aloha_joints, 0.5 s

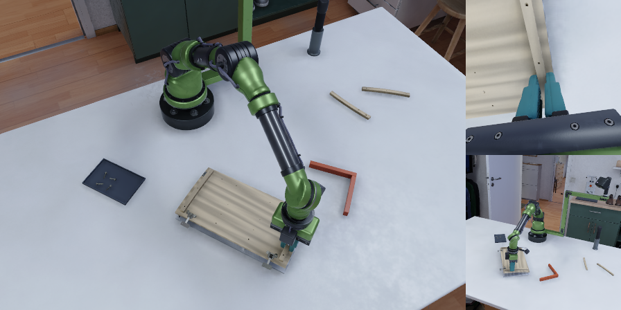R joints -11 52 -11 66 -13 72 35, 551 38 50, 2 -3 -100, 82 58 0, 11. Camera 854 -260 967, -53 26 -81, 45 90 0
[-0.184, 0.907, -0.187, 1.154, -0.223, 1.260, 0.613, 0.12]

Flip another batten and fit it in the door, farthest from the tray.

[-0.184, 0.909, -0.186, 1.155, -0.222, 1.257, 0.614, 0.28]
